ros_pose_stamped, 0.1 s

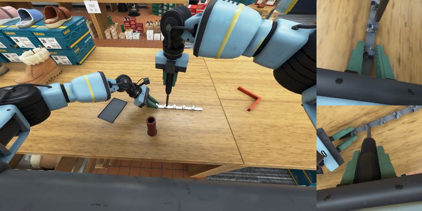R 564 -26 949, -2 1 -100, -17 -99 -1, 27. L 570 34 782, -3 -74 -67, -100 4 0, 19. Base. Camera 203 4 1259, 60 3 -80, 5 -100 0
right_pose: {position: {x: 0.5641, y: -0.0262, z: 0.9492}, orientation: {x: -0.996, y: 0.086, z: 0.011, w: 0.004}}
right_gripper: {position: 0.0273}
left_pose: {position: {x: 0.5700, y: 0.0342, z: 0.7821}, orientation: {x: 0.634, y: -0.659, z: 0.280, w: 0.290}}
left_gripper: {position: 0.0193}
base: {forward: 0.0000, left: 0.0000, turn_left: 0.000}

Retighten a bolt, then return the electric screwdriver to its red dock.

right_pose: {position: {x: 0.5641, y: -0.0262, z: 0.9462}, orientation: {x: -0.996, y: 0.085, z: 0.010, w: 0.004}}
right_gripper: {position: 0.0000}
left_pose: {position: {x: 0.5699, y: 0.0342, z: 0.7823}, orientation: {x: 0.635, y: -0.659, z: 0.281, w: 0.290}}
left_gripper: {position: 0.0004}
base: {forward: 0.0000, left: -0.0002, turn_left: 0.000}
